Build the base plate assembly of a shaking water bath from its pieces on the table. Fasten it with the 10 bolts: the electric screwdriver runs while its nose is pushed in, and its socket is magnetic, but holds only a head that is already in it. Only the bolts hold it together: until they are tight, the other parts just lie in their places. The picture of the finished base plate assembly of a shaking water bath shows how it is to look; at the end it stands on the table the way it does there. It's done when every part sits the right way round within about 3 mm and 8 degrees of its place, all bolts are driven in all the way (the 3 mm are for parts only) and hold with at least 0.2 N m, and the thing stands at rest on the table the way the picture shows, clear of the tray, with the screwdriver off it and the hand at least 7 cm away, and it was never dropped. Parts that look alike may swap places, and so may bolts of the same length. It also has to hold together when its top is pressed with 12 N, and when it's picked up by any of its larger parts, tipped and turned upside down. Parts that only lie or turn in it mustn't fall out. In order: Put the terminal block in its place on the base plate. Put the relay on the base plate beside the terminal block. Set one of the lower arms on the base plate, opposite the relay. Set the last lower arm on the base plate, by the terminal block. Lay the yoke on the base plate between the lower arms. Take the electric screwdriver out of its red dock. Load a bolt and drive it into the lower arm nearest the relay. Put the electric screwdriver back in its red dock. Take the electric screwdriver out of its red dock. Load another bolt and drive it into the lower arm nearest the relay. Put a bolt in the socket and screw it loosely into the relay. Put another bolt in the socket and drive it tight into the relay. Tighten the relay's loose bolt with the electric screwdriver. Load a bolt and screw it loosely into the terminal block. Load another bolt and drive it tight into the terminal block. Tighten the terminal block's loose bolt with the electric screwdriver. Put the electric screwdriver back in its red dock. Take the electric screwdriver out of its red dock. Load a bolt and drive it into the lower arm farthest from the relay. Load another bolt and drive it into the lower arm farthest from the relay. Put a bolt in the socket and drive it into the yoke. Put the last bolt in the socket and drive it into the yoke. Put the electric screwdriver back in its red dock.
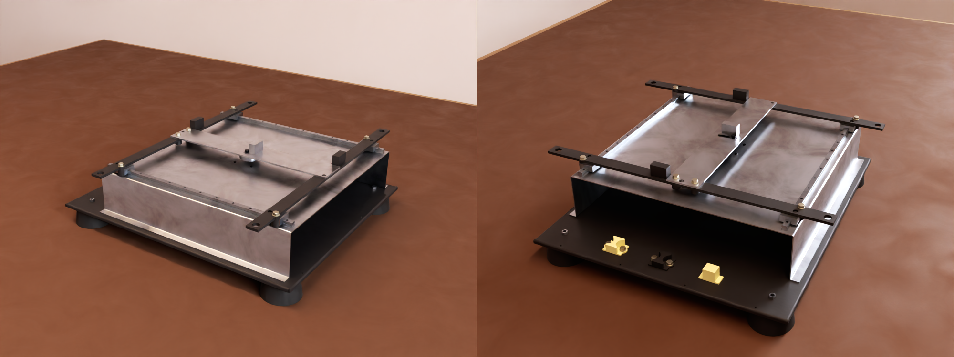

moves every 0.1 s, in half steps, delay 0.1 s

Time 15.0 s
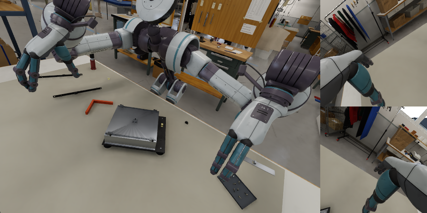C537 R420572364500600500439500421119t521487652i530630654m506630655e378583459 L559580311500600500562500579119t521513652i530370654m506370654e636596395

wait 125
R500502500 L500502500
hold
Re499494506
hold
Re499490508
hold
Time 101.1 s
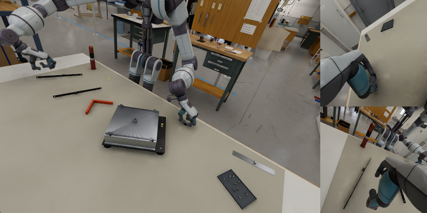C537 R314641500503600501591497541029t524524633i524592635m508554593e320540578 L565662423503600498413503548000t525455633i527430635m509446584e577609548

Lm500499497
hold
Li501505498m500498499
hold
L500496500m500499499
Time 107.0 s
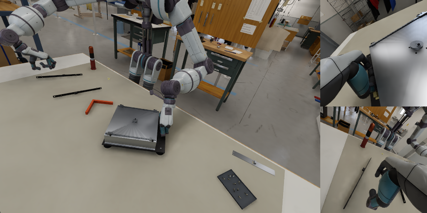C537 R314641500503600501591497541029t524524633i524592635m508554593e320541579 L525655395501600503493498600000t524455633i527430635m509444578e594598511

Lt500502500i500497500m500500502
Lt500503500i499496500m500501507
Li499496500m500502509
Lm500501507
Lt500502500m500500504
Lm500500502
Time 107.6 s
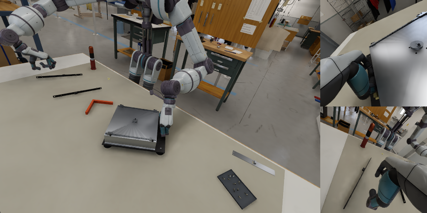C537 R314641500503600501591497541029t524524633i524592635m508554593e320541579 L525655395501600503493497600002t524458633i527425635m509446587e594598511

Lt500502501
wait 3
L501502502500500500500t500502501
hold
hold
L500500500t499502501
L500490500
L500478500
L508464504t500500499m500500502e517484496
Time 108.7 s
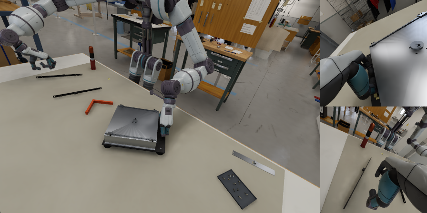C537 R315641500503600502591497541029t524524633i524592635m508554593e320541579 L525654395501600503493497600004t524460634i527425635m509446589e595598511

L519456508t500499499m500500503
L523460510
L519470508m500500502
L512484506
Lm500500501
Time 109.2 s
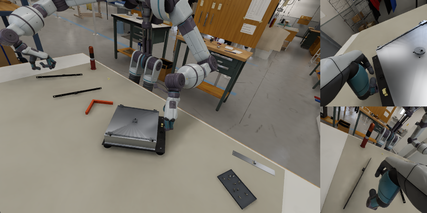C537 R314641500503600501591497541029t524524633i524592635m508554593e320541579 L530645397501600503493497600003t524459633i527425635m509446591e600594512

hold
hold
hold
hold
hold
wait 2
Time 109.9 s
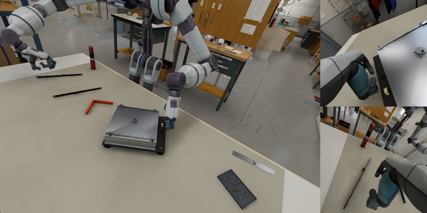C537 R314641500503600501591497541029t524524633i524592635m508554593e320541579 L530644397501600503493497600003t524459633i527425635m509446592e600593512

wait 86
L497504500
L490514498
L482524494500498500500
L476532489500496500500
L477536490
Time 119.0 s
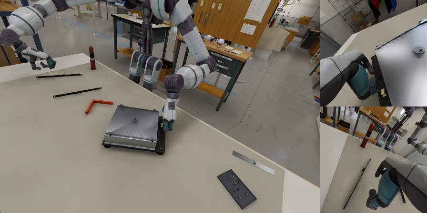C537 R315641500503600501591497541029t524524633i524592635m508554593e320541579 L528647396501600503492497600003t524459633i527425635m509446592e598595512

L487532493500498500500
L496526498
L502518499
L500510500
L500506500
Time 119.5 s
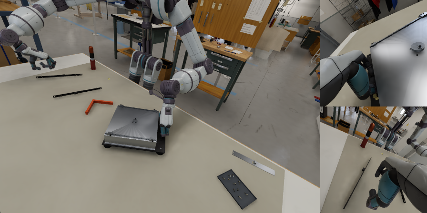C537 R314641500503600501591497541029t524524633i524592635m508554593e320541579 L525655394501600503491497599003t524459633i527425635m509446592e594599511

L500506500
hold
hold
Lt501500501
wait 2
Le506496501
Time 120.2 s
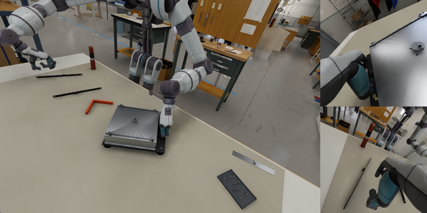C537 R314641500503600501591497541029t524524633i524592635m508554593e320541579 L525655394501600504491496599003t524459633i527425635m509446592e593599511

L500502500
L500500500
hold
hold
L500500503
hold
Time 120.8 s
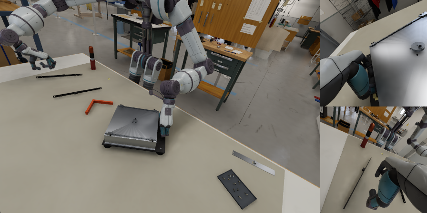C537 R314641500503600501591497541029t524524633i524592635m508554593e320541579 L525655394501600503491497599003t524459634i527425635m509446592e594599510

L500500500
Lt500497500i500503500
Lt500495500i501505500
hold
Lt500496500i501505500
Lt499496500i500505500
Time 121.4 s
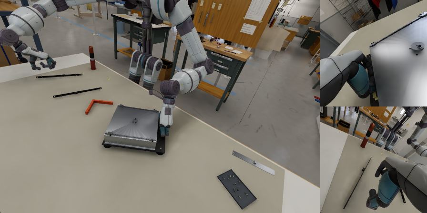C537 R314641500503600501591497541029t524524633i524592635m508554593e320541579 L525655395501600503491497600000t524454634i527429635m509446592e594599510

Lt500500499i500501499
Lt500497497i500503497m500500497
Lt501495496i501504496m500501496
Li501504498
L500500500i501505498m500500496
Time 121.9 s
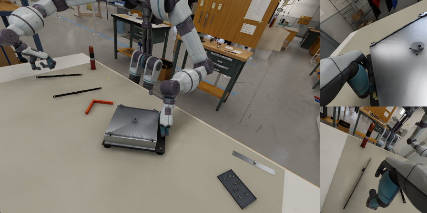C537 R314641500503600501591497541029t524524633i524592635m508554593e320541579 L525655395501600503491497600000t524454633i527430635m509446590e594599511

Lm500500496
Lm500500496
Lm500500496
Lm500500496
L501500502500502500500m500500496
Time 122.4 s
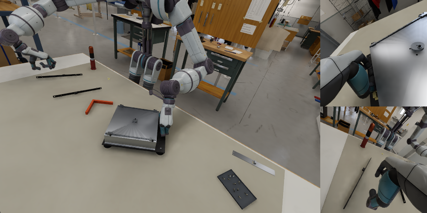C537 R314641500503600501591497541029t524524633i524592635m508554593e320541579 L525655395501600503491497600000t524454633i527430635m509447584e594599511

L503500500500504500500m500499497
L503500500500504500500
Lm500498498
hold
hold
